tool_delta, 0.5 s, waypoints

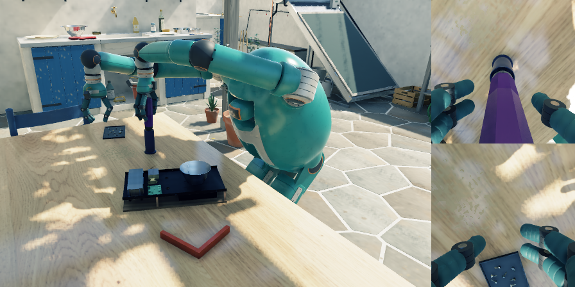R -464 458 1309, 0 100 0, -100 0 3, 36, tips 0 -27 146, 12 26 147, -12 26 147. L -256 426 1279, 0 100 0, 37 0 93, 60, tips 0 39 146, 12 -38 147, -12 -38 146. Base. Camera 590, 1 39 92, 100 -1 0

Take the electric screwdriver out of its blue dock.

R500500500500500500499i500500500m500500500 L500500524500500500501t500500500i500500500m500500500
